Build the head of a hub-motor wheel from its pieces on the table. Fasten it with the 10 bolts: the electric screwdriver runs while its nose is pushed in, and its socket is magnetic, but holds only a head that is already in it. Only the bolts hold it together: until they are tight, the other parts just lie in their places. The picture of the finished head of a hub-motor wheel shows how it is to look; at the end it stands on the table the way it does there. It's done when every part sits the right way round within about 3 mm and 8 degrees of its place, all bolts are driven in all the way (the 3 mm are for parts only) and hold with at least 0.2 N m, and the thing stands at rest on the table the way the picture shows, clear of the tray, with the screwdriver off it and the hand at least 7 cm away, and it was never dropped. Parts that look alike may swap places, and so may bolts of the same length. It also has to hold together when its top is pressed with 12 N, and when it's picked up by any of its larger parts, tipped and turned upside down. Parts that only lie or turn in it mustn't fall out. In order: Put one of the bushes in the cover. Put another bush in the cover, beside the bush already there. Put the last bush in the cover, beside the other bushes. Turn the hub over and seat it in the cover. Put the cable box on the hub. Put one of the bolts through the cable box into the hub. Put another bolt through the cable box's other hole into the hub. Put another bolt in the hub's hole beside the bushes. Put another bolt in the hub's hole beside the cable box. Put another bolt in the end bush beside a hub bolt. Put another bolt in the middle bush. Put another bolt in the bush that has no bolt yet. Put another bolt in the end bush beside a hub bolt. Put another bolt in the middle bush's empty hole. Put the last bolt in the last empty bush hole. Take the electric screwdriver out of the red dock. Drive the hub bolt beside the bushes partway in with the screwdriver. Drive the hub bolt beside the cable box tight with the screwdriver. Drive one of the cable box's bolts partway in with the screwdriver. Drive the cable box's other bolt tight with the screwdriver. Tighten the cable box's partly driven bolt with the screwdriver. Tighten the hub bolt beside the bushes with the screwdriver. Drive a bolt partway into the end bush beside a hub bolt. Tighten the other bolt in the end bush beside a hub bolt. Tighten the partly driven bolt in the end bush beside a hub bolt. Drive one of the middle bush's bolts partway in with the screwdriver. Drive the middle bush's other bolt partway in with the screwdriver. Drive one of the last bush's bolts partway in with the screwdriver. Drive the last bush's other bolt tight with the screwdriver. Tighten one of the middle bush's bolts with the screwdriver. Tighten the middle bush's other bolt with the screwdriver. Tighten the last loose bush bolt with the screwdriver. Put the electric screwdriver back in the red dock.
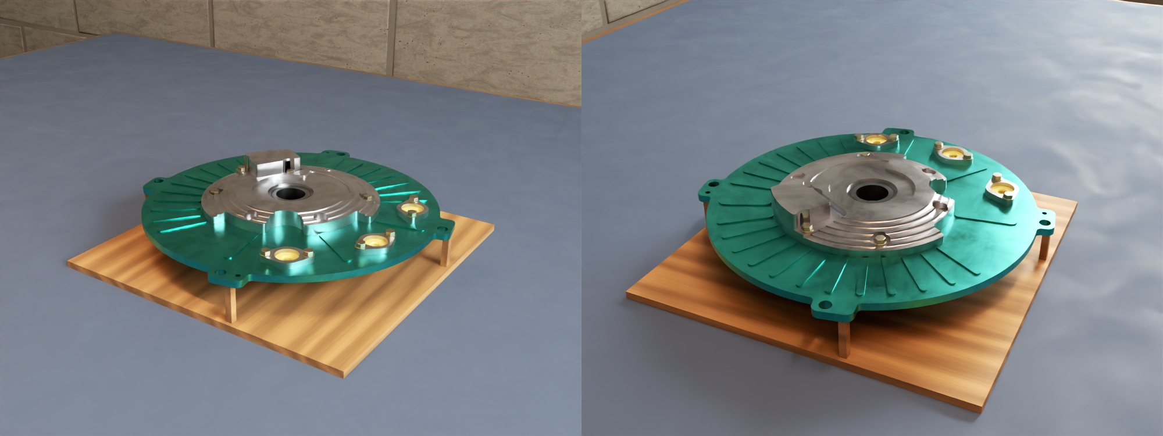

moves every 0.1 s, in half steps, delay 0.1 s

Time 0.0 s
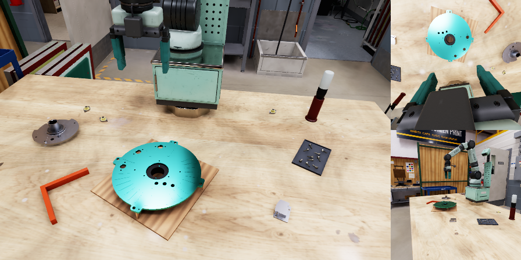C538 R471561387500600501401500511094e485462457

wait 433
R500492500
R500480500500500500470
R491482513506500502500
R472496532514502503500
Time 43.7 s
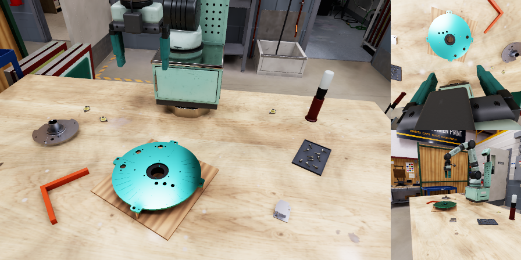C538 R471559388500600501401500511090e485462458

R455522545520502505500
R445550555526502504500
R443564559530502504500
R443568559530500506500
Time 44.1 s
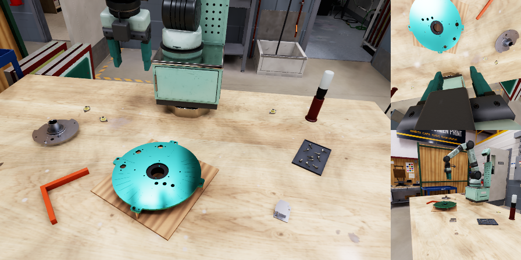C538 R461565398498598518401495512064e483463455

R445568557530500504500
R445570559530500504500
R447568559532500502500
R447568559532500502500
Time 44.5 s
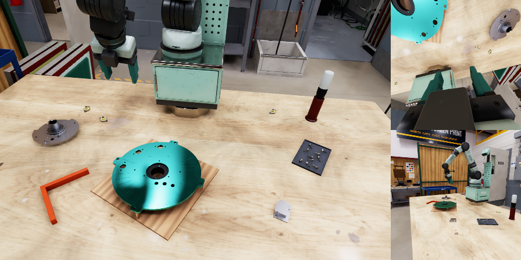C538 R449580411495591540401490510064e478468442

R449570557532500500500
R449572559532498498500
R451570557532498498500
R449570555532498498500
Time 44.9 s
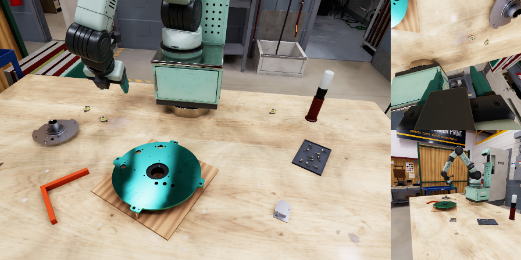C538 R438596424496579562401489507064e469480427

R451568551530498496500
R449570553532498494500
R449568553532498494500
R449566551528498494500
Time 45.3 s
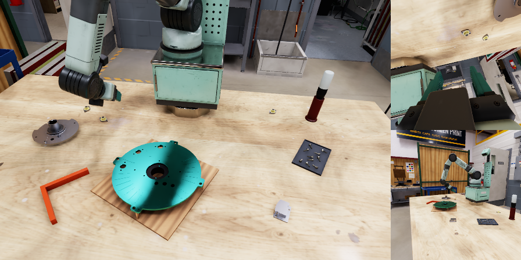C538 R427611436498562579400492504064e458498412

R453562547526498492500
R456558541524496493500
R462550534520496493500
R470542530516498495500
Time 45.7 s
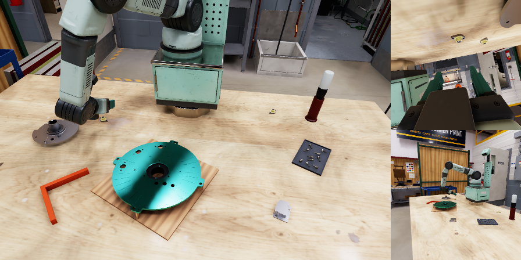C538 R418624446500546589400498501064e448520405

R479538523512498497500
R487536515508498500500
R494526506
R498518500500500500500
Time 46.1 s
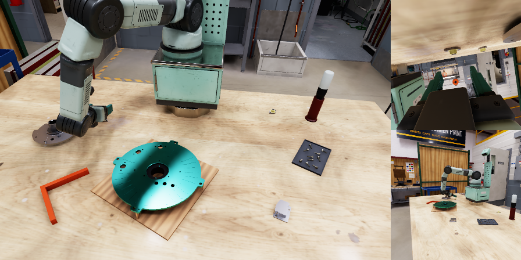C538 R413632450500538592400500500064e443533404

R500510498
hold
hold
hold
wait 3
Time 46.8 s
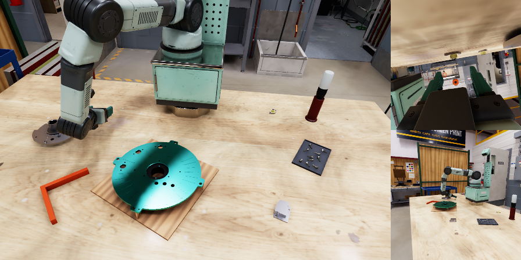C538 R413634450500538592400500500064e443535403

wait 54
R500502500500500500462
R500504502
R498508502500498500500
R498510502
R500510500
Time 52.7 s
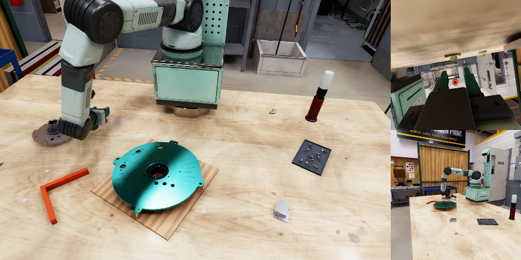C538 R413635450499538592400500499031e443536403

R500510500500498500500
R500510500
R498510502500498500500
R498510502
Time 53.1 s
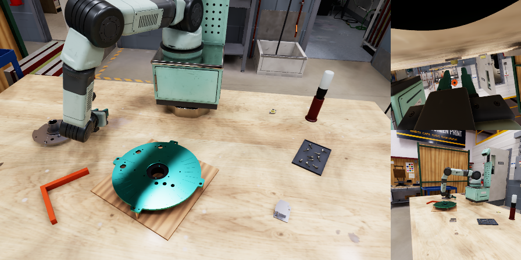C538 R413637451498538592400500498026e443538403

R500510502
R500510500
R500510500
R500508500
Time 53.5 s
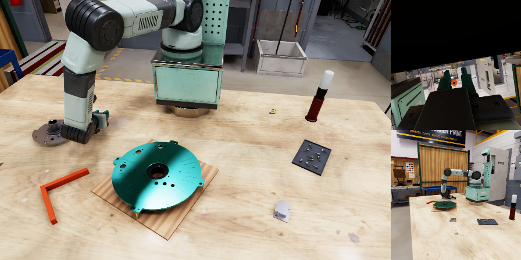C538 R413639451498538592400500498026e443540403

R500506500
R500506500
hold
R500504502
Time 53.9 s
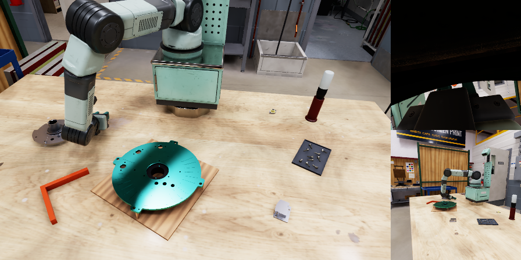C538 R413641451498538592400500498026e442542403

hold
R498504500
hold
hold
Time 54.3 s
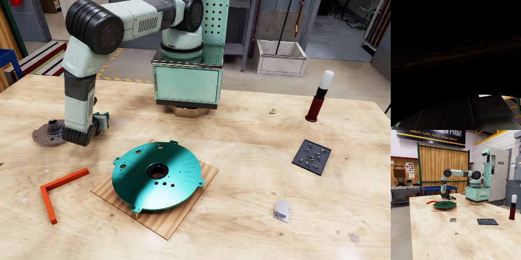C538 R413641451498538592400500498026e442542403

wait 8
R500500500500500500474
hold
hold
hold
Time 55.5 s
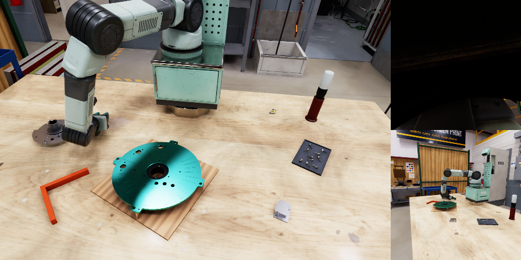C538 R413641451498538592400500498016e442543403

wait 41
R500498500
R500488500
R502476500
R508460494490502501500
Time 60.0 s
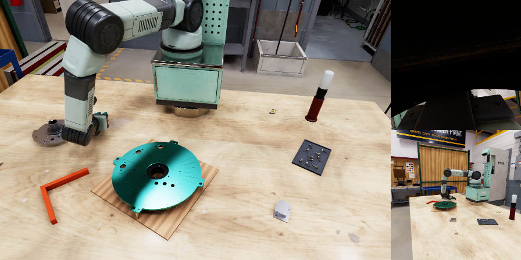C538 R413640451498538592400500498014e442542403

R515448485478504499500
R522448473464508502500
R530460464454510503500
R532476460450512505500
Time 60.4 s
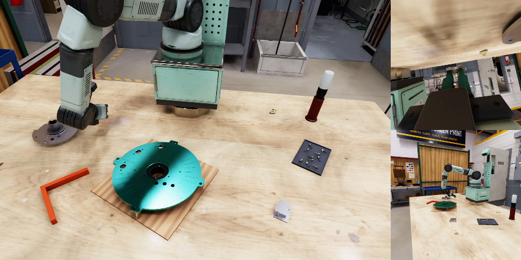C538 R416631448500553585400499501014e444523406

R530490458450514507500
R527500456450516507500
R527506454450516507500
R523506455450516509500
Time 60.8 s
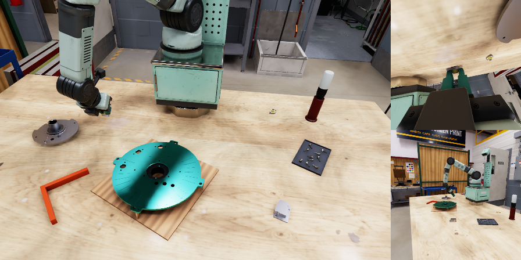C538 R422628439503580560401496511014e445504415

R521504453453518511500
R519504451453520513500
R521504449453518513500
R519500447453518513500
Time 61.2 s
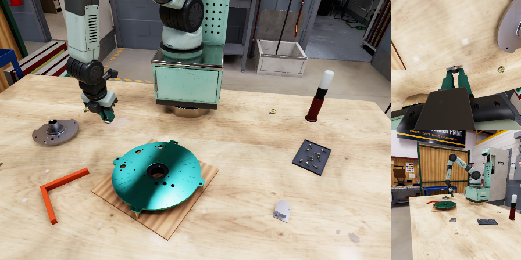C538 R427629428501596527404494527014e446494424

R517498445453520513500
R517502443453520515500
R517506443457520517500
R515514447461518514500
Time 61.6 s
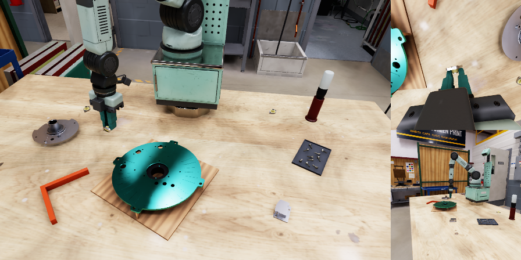C538 R431630416492599493410496542014e445491428

R513522451463516514500
R511530457469514514500
R508534467475512512500
R507536478482508507500
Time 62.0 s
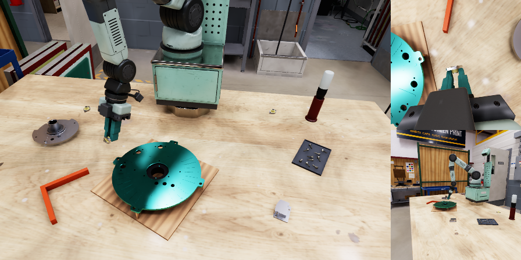C538 R434634405479593469416499554014e444498421

R505534488490504505500
R502526496
R500518500
R500510502
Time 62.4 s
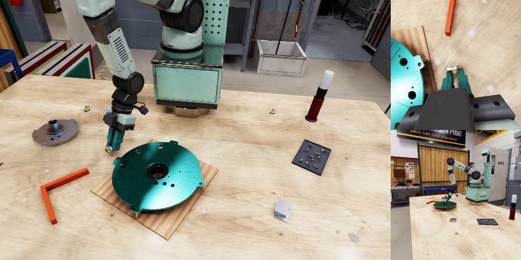C538 R435641402473589462418500558014e442508415

R500504500
hold
hold
hold
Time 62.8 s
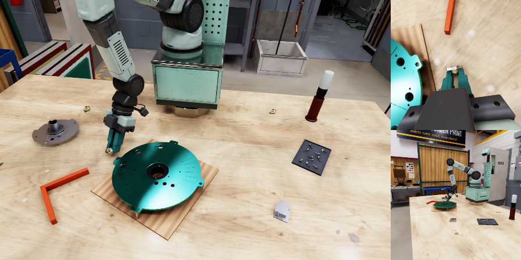C538 R435643402473589462418500558014e442510414

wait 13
R500504500
R500506500
R500506500
R500506500
R500506500
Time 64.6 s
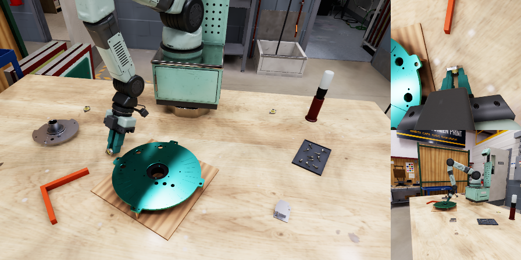C538 R435644402473589462418500558014e441511414

hold
R498504498
hold
R500504500
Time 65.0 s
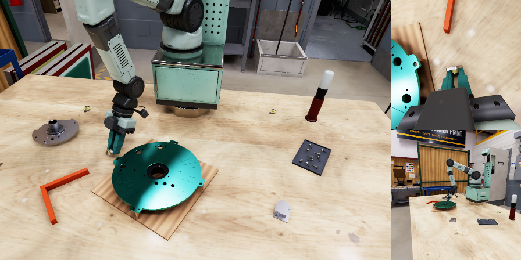C538 R435645402473589462418500558014e441512413

hold
R500500500
hold
hold
hold
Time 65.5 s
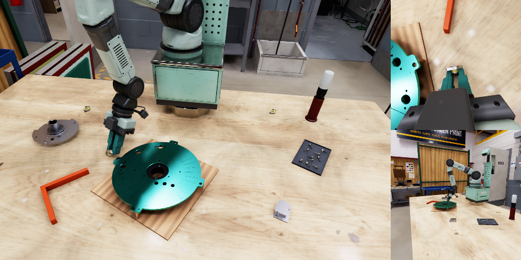C538 R435645402473589462418500558014e441512413

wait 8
R502500500500500498516
hold
hold
hold
hold
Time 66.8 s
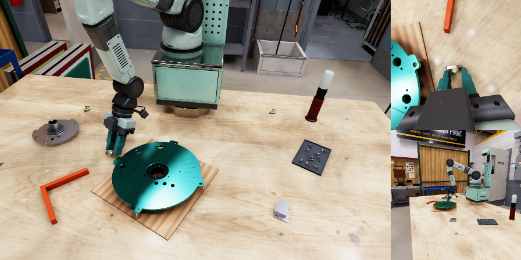C538 R435645402474589462418501558030e441512414

hold
hold
hold
hold
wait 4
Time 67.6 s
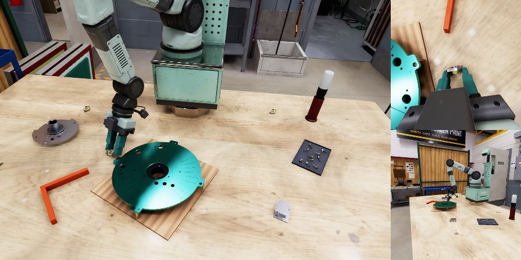C538 R435645402474589462418501558030e441512414

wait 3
R498484500
R498460500
R500446500
R500442500
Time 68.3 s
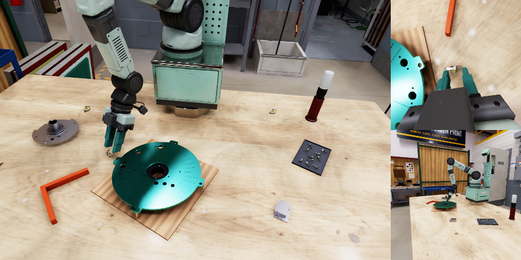C538 R435639402474589462418501558030e442507416

R500460500
R500484500
hold
hold
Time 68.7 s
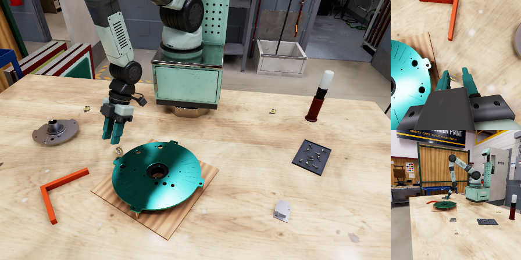C538 R435632402474589462418501558030e445498420

R500500500
hold
hold
hold
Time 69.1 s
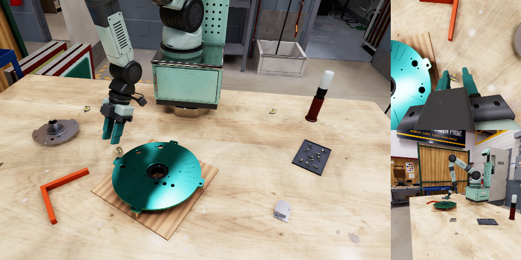C538 R435632402474589462418501558030e445498420

hold
hold
hold
hold
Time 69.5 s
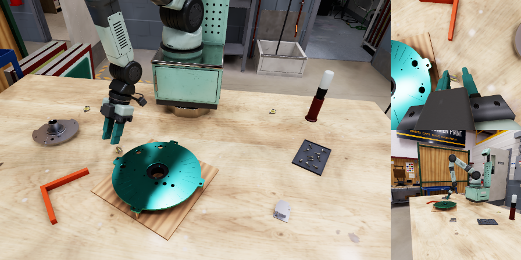C538 R435632402474589462418501558030e445498420

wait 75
R500494500
R500484500
R502474502502502498530
R508468506506508494500
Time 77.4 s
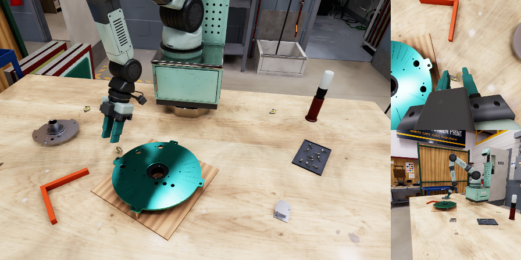C538 R435630402474589462418501558030e446497421

R517476511513516485500
R523494515519526477500
R525506515523530475500
R525510511523532475500
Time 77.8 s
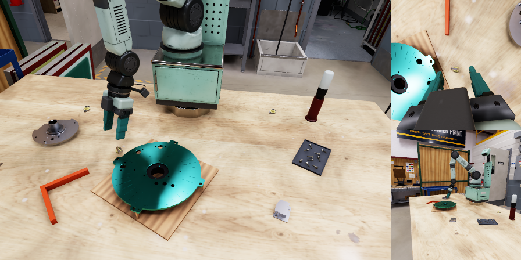C538 R438626404481595475428504570060e451489425

R525510509523532477500
R520510507521528479500
R516510505517522481500
R512514503513520485500
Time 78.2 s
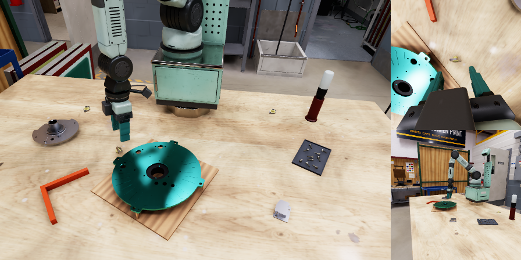C538 R443628406495600494446503584060e455489423

R510520501511514489500
R504526500506508496500
R500526500
R500520502500500500500
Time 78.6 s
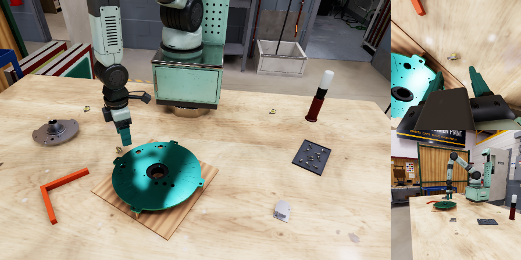C538 R445633406501600500454500589060e454493419

R500512502
R500504500
hold
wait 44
R500500500500500500460
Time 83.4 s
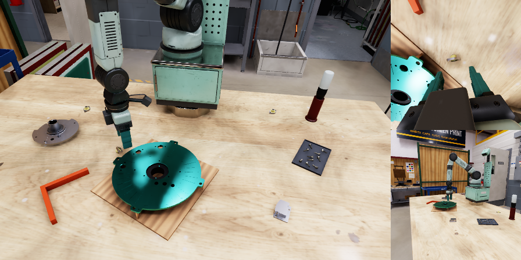C538 R445635406501600500454500589060e453496417

R500502500500500500460
R498504500500500500460
R498508498500502500466
R498512498
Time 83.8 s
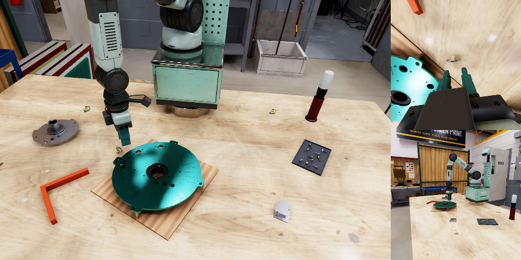C538 R445636406501600500454500589020e452496417

R498514500500502500500
R498514500
R498514500
R500512500
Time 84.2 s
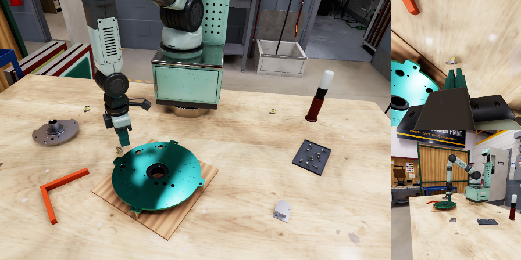C538 R445639406501600500455500590006e451499416

R500510500
R500508500
R500506498
R500506498
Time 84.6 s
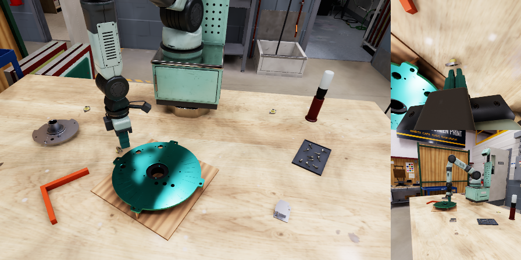C538 R445641406501600500455500590006e450501415

hold
R498502500
R496500498
R492500496
